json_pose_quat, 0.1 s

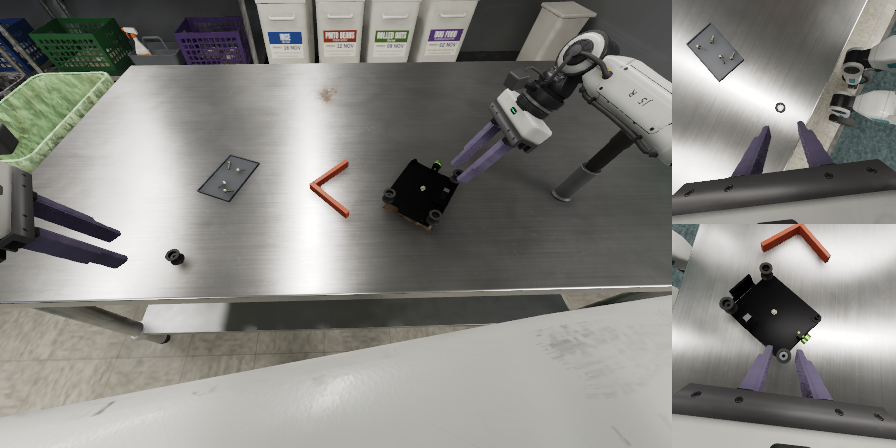R 524 -379 66, 6 39 -92, 99 -16 -1, 42. L 402 326 117, 11 -23 -97, -90 -44 0, 50. Camera 140 -12 484, 55 -9 -83, -17 -99 0
{"right": {"position": [0.524, -0.379, 0.066], "rotation": [0.132, -0.747, -0.634, -0.150], "gripper": 0.042}, "left": {"position": [0.402, 0.326, 0.117], "rotation": [0.067, 0.842, -0.524, 0.107], "gripper": 0.050}}

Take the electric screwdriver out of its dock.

{"right": {"position": [0.517, -0.392, 0.085], "rotation": [0.132, -0.794, -0.578, -0.135], "gripper": 0.045}}
